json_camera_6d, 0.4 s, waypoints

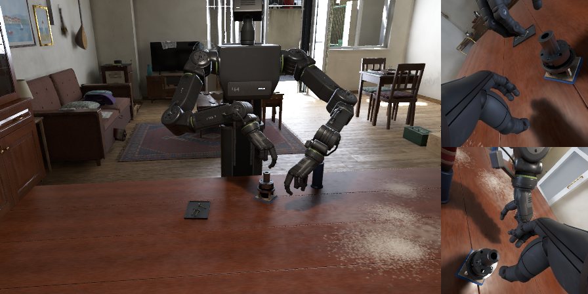R 157 56 1161, 4 94 34, 72 21 -66, 42, tips 12 12 104, 20 67 105, 5 66 105, -8 34 55, -18 33 50. L 258 145 1118, 1 94 33, 91 -15 39, 40, tips 12 -13 104, 20 -65 105, 5 -66 105, -8 -34 56, -18 -32 50. Base. Camera 582, -1 -94 -33
{"right": {"position": [0.157, 0.056, 1.161], "rotation": [0.696, -0.266, 0.667, 0.717, 0.212, -0.664], "gripper": 0.042, "thumb": [0.012, 0.012, 0.104], "index": [0.020, 0.067, 0.105], "middle": [0.005, 0.066, 0.105], "ring": [-0.008, 0.034, 0.055], "little": [-0.018, 0.033, 0.050]}, "left": {"position": [0.258, 0.145, 1.118], "rotation": [-0.414, -0.299, 0.860, 0.910, -0.148, 0.387], "gripper": 0.040, "thumb": [0.012, -0.013, 0.104], "index": [0.020, -0.065, 0.105], "middle": [0.005, -0.066, 0.105], "ring": [-0.008, -0.034, 0.056], "little": [-0.018, -0.032, 0.050]}, "base": [0.000, 0.000, 0.000]}

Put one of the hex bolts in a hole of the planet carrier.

{"right": {"position": [0.103, 0.061, 1.145], "rotation": [0.668, -0.272, 0.693, 0.744, 0.214, -0.634], "gripper": 0.018, "thumb": [0.013, 0.025, 0.104], "index": [0.020, 0.054, 0.105], "middle": [0.005, 0.054, 0.105], "ring": [-0.008, 0.034, 0.055], "little": [-0.018, 0.033, 0.050]}, "left": {"position": [0.258, 0.145, 1.118], "rotation": [-0.414, -0.299, 0.860, 0.910, -0.149, 0.386], "gripper": 0.040, "thumb": [0.013, -0.013, 0.104], "index": [0.020, -0.066, 0.105], "middle": [0.005, -0.066, 0.105], "ring": [-0.008, -0.034, 0.055], "little": [-0.018, -0.032, 0.050]}, "base": [0.000, 0.000, 0.000]}
